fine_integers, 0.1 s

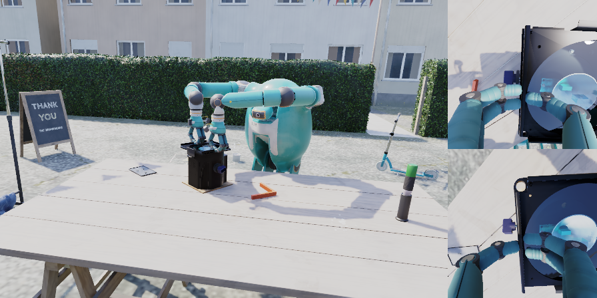R 520 -141 194, 0 1 -100, 15 99 1, 6, tips 0 -12 129, 12 10 130, -12 11 130. L 547 27 193, 0 0 -100, -15 -99 0, 4, tips 0 13 129, 12 -8 130, -12 -8 130. Base. Camera 1607 968 587, -74 -62 -26, -65 76 3
52003,-14085,19392,-2362,-31305,-135,557,0,-1213,12941,1151,969,13038,-1152,1139,12983,54653,2741,19287,-31297,2408,-38,370,0,1258,12883,1152,-815,13006,-1151,-829,13004,0,0,0

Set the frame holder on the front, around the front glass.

51997,-14100,19121,-2369,-31296,-83,0,0,-662,12678,1151,381,12724,-1151,533,12661,54657,2766,19007,-31284,2406,-13,68,0,1054,12763,1152,-713,12964,-1151,-722,12959,-2,0,3
